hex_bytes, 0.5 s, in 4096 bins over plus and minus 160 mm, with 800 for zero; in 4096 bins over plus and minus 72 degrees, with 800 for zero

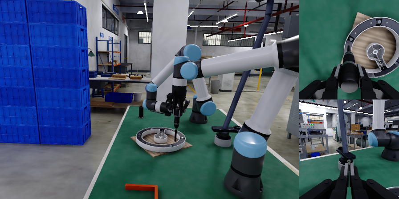R 231 368 1269, 86 0 -51, -51 -1 -86, 2. L 163 304 1026, 0 100 2, -76 -2 65, 29. Camera 542, 1 23 97, 100 -3 0

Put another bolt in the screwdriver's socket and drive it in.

800800800800800800FFF80180376D800800800FF8
